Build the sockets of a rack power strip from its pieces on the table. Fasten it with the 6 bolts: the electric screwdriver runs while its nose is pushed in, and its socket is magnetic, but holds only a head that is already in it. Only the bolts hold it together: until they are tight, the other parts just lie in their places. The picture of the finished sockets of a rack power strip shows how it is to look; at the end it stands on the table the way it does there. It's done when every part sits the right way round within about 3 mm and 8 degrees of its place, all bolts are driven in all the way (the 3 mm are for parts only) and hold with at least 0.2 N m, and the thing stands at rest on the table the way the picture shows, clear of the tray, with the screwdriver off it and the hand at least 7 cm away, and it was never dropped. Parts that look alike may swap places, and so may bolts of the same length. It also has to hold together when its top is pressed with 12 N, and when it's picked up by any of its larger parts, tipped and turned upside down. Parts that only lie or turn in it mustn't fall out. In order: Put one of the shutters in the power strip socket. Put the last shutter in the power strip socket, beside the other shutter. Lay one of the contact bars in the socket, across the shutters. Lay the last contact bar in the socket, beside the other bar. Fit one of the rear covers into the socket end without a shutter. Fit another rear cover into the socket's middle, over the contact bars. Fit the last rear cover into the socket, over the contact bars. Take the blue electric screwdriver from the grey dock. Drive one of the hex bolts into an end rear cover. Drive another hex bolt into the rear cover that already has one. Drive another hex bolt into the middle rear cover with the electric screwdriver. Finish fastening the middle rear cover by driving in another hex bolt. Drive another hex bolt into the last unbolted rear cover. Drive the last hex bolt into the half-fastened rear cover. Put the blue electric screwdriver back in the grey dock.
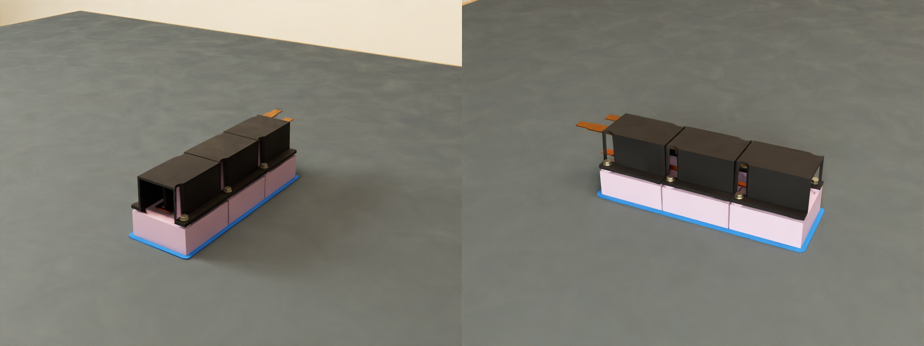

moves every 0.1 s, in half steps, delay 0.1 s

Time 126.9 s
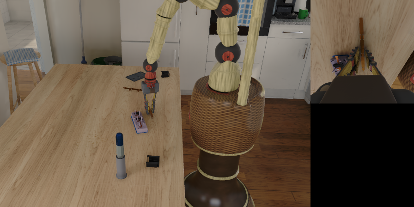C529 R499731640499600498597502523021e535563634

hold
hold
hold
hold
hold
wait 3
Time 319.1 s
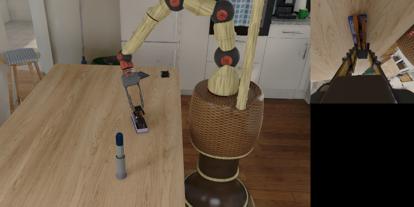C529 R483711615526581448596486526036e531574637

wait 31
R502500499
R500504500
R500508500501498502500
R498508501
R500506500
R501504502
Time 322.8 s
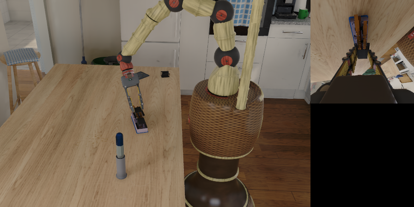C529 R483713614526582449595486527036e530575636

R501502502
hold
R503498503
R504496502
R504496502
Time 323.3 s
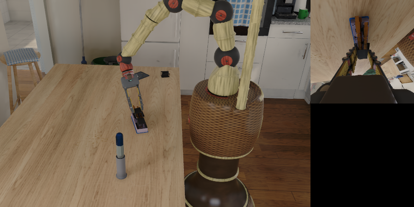C529 R483714615526582449595487527036e530576637

hold
hold
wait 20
R504496502
hold
hold
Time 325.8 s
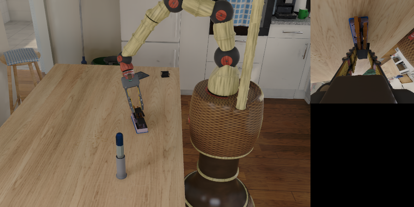C529 R483714615526582449595487527036e530575637

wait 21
R503504500500502503500
R504514499499502508500
R507518499500502516500
R507514499501500520500
R507508499501500520500
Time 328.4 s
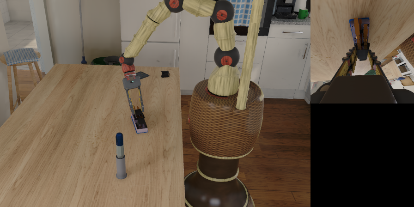C529 R484717615519583448596494526036e533575637

R506504498502500514500
R502502499
hold
hold
hold
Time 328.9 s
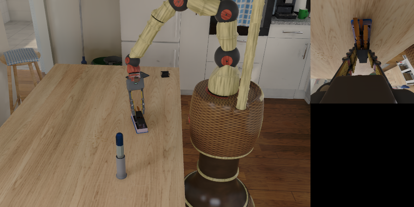C529 R484719614512585449597502526036e535574636

hold
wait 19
R503498500
hold
R503500500
R504500502
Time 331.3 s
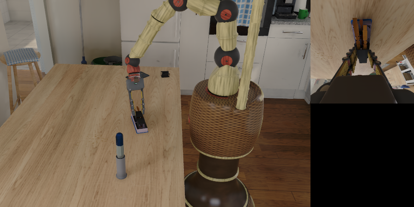C529 R484719614512585449597502526036e535574636

R504500502
R504500502
R503496500
hold
hold
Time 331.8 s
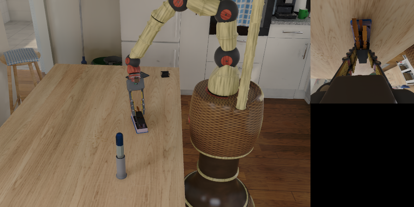C529 R484719614512585449597502526036e535574636

hold
hold
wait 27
R501498502500500500514
R503498500500500500504
R504498502
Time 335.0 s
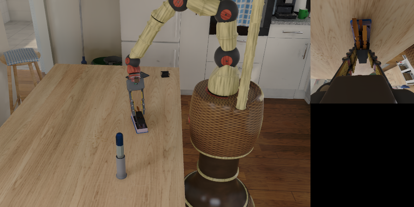C529 R484719614512585449597502526036e535574636

R505498503
R507500505
hold
hold
R500498500
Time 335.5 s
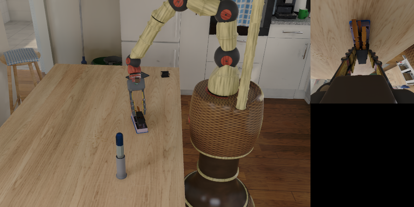C529 R485720615512585449597502526041e535574637

R496498498
hold
R499496498
R504498499
R508498501
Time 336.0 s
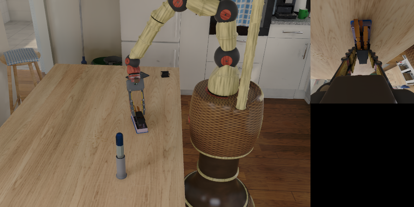C529 R484720614512585449597501526041e535574636

R508496504
hold
R498496501
R496496501
R497496500
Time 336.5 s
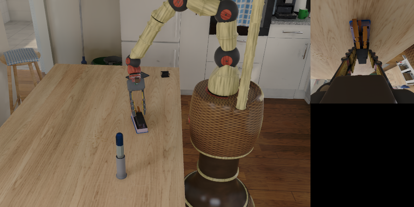C529 R485720615512585449597502526041e535574637

hold
hold
R506496500
hold
hold
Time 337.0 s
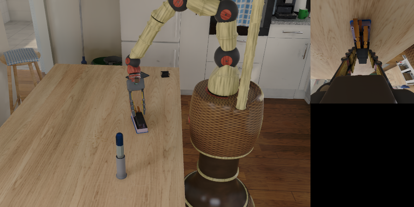C529 R485720614512585449597501526041e535574636

R501498502498500501495
hold
hold
R500496500500500500505
hold
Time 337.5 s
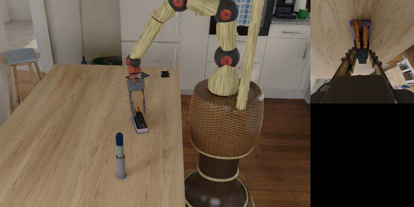C529 R485720614512585449597502526037e535574637

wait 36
R503496500500500500515
R503496500500500500503
R504498502
R505498503
R508498504
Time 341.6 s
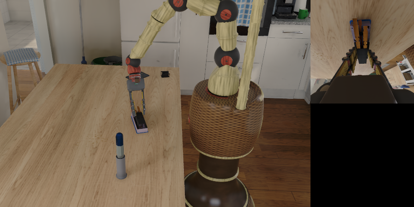C529 R485720614512585449597502526040e535574637

R505496503
R501496502
R499496498
R497498497
hold
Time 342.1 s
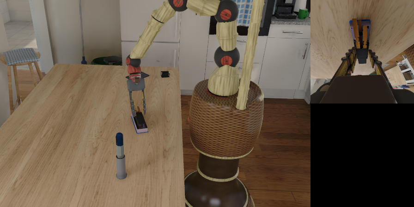C529 R485720614512585449597502526040e535574637

R504498499
R508496501
R510496502
R507498505
R504498505
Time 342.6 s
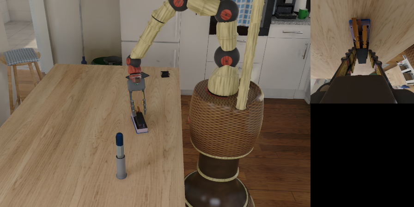C529 R485720614512585449597502525041e536574637

R500498503
R496496501
hold
hold
R504498502
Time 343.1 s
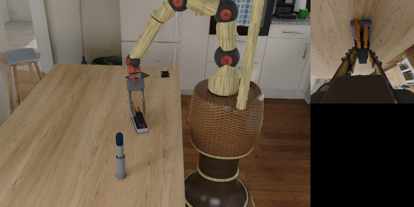C529 R485720614512585449597502526040e535574637

R506498500
hold
hold
R501496502500500500496
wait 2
R501498502501500502506
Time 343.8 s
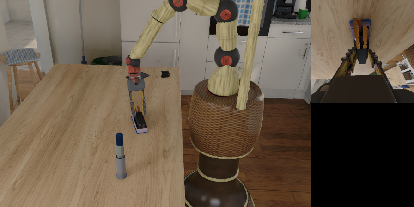C529 R485720615512585449597502526039e535574637

hold
R503498500500500500508
hold
hold
hold
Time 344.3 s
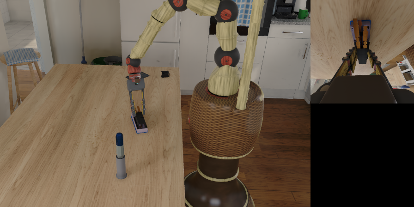C529 R485720615512585449597502525037e535574637

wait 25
R503498500500500500514
R503498500500500500503
R504498502
R507498502
R505498503
hold
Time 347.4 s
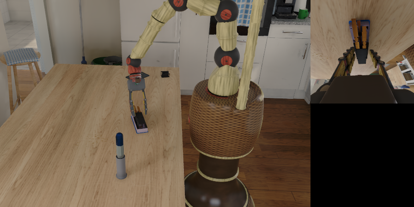C529 R486720615512585449597502525044e536574637

R500498503
R500498503
R496498501
R497498497
R503498497
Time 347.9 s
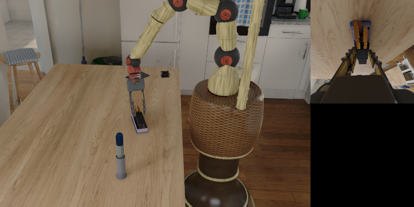C529 R484720615512585449597502525040e535574637

R511498501
R511496504
R508496504
R505496503
R501496502
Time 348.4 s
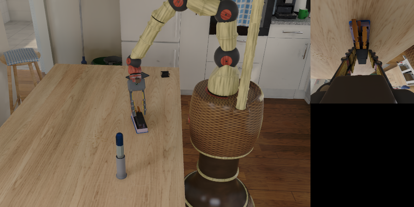C529 R485720615511585449597502525041e536574637

R500496500
R500496500
hold
R503496500
hold
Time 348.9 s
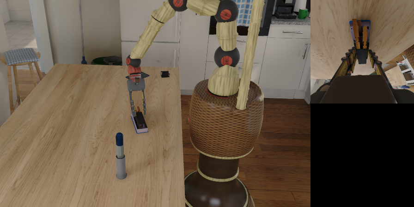C529 R485720615512585449597502525040e535574637

hold
R503498500500500500496
hold
hold
R504496502500500500505
hold
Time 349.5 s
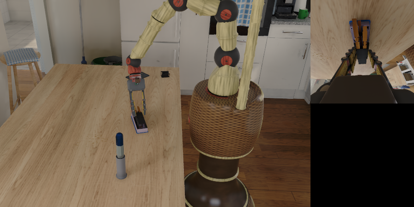C529 R485720615512585449597502525039e535574637

R506498500
hold
hold
hold
hold
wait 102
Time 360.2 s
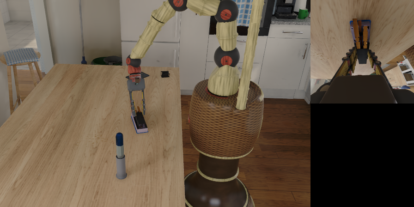C529 R485720614511585449597502525037e535574637

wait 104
R504498502
hold
R503498503
hold
hold
hold
hold
hold
hold
hold
hold
hold
hold
hold
hold
hold
hold
hold
hold
hold
hold
hold
hold
hold
hold
hold
hold
hold
hold
hold
hold
hold
hold
hold
hold
hold
hold
hold
hold
hold
hold
hold
hold
hold
hold
hold
hold
hold
hold
hold
R503498500500500500515
R503498500500500500513
hold
hold
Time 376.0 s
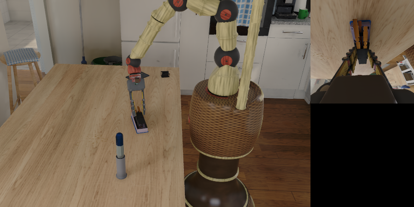C529 R485720615512585449597502525037e535574637

hold
hold
R501494502
R503492503
R503486503
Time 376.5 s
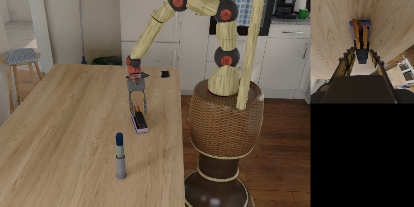C529 R485720615512585449597502525050e535574637

R503478500
R502470499
R502468499
R503470500
R501476502
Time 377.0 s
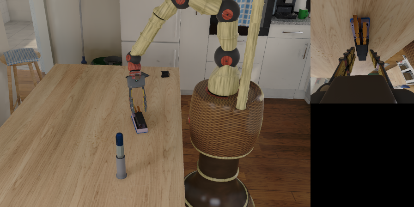C529 R485714615512585449597502525050e539570636

R500484500
hold
hold
hold
hold
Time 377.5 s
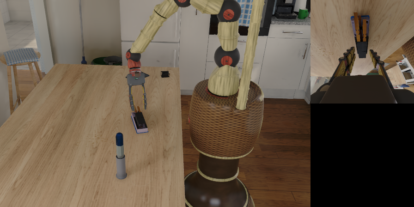C529 R485712615512585449597502525050e539569636

hold
hold
R501496502
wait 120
R503496500500500500526
R505494509500502500500
R507490520501506502500
R514488541504512502500
R519484557506516500500
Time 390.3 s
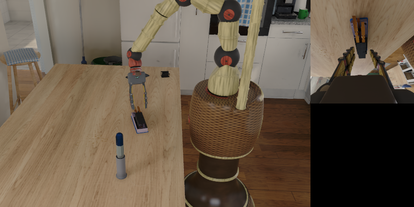C529 R486710619509586450598502521062e542567637

R525482573507522499500
R527480585508524501500
R526482590508526501500
R526484590510528499500
R529488590512528498500
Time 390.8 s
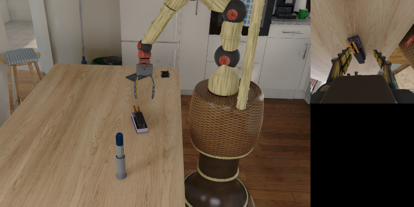C529 R494706643496590456600502495076e553561644

R529488590512528498500
R528490592512528498500
R526492593510526497500e525498521
R526494593510526497500
R525494592510528497500
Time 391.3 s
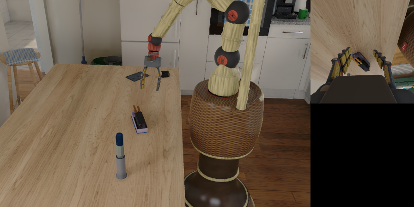C529 R501704667487593465595502470076e561559650

R525494592512528495500
R526496593512528495500
R528498595512528495500
R529500593509528495500
R529504590508528494500
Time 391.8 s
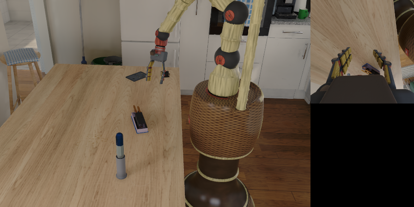C529 R507704690483595475586502449076e565559657

R526504593509526492500
R523506593510526494500
R525506592509528492500
R526506590508528491500
R524502590508528491500
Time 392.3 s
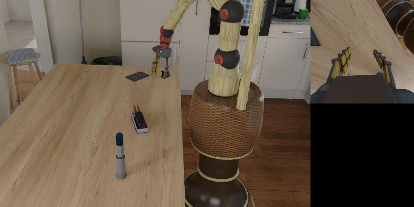C529 R514706714485598485570500429076e565562668

R522504591509528492500
R522508591509528492500
R524512590506528492500
R527516587505528490500
R526518590506528492500
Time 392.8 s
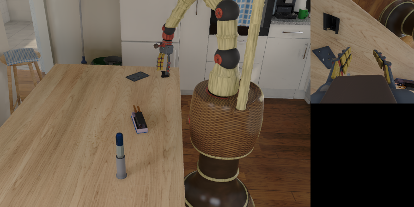C529 R520710738489599493549499413076e564567680

R525518592508528491500
R522518588508526491500
R523520586506526492500
R519520578505524493500
R517516570505522493500
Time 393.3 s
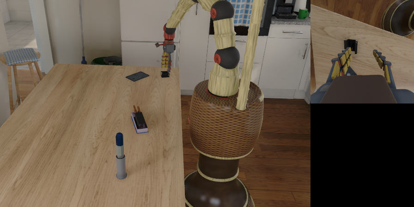C529 R526716761496600498527500404076e563577693

R511512551506516495500
R509508532505510496500
R504504515
R503498503503502500500
hold
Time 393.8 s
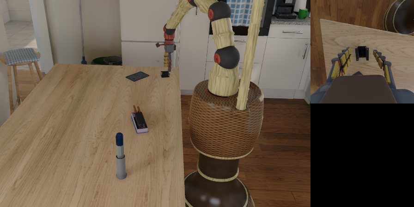C529 R528718769499600501518501402076e562581698

hold
hold
hold
hold
R502496499
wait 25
R502496499500500500494
R499496498500500494500
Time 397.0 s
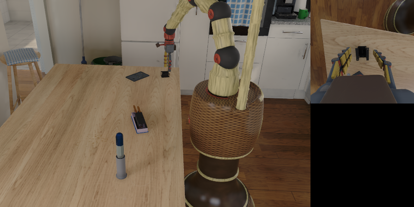C529 R528718769499600501518502402076e562581697

R496496498502500490500
R488496495503500479504
R482496494505500469500
R475498495508500457500
R472502495510498450500
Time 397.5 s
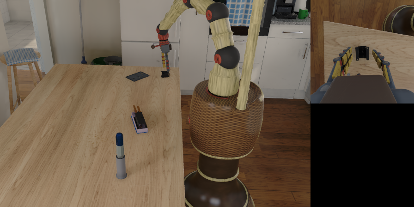C529 R524718769521598505518501402070e552586697

R472508495510498447500
R476516494512500446500
R485522494510500450500
R493526495508500457500
R502524499507500468500
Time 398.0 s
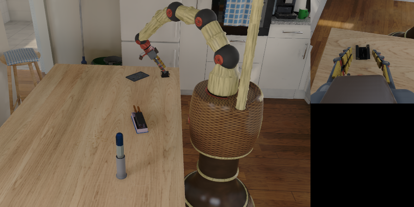C529 R518723768564576512518500402070e531607698

R507522499506498479500
R511512501502498490500
R512508498500500497477
hold
hold
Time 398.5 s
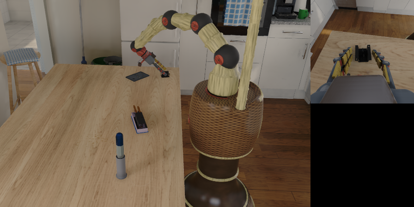C529 R520726768568572513519500402070e528615699

R502496499
hold
hold
hold
hold
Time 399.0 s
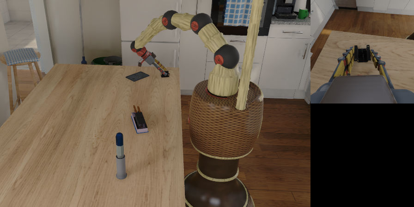C529 R520726769568572513519500402054e528615699

hold
R503496497500500500490
hold
hold
hold
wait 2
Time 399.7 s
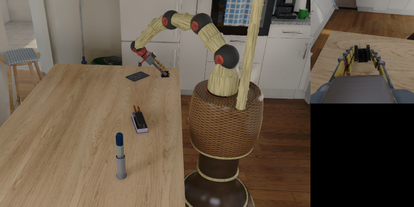C529 R520726769568572513519500402053e528615699

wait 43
R502494499
R502488499
R500478494500498503500
R497468487500494506500
R494464474496486514500
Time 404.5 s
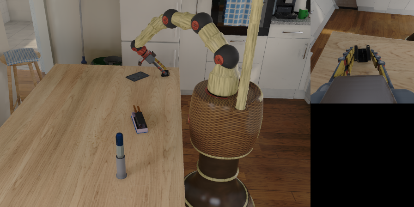C529 R519723768567573514521500402053e529610697

R489462459494480524500
R483466446489472533500
R475472437484464540500
R474480435479460544500
R476488434475460545500
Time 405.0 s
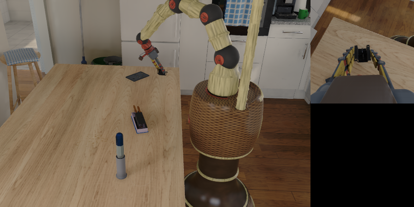C529 R514716752532592520551501414053e540584684

R476494434470460541500
R476496434465460540500
R473494437464460538500
R470496436463458537500
R468498438459458532500
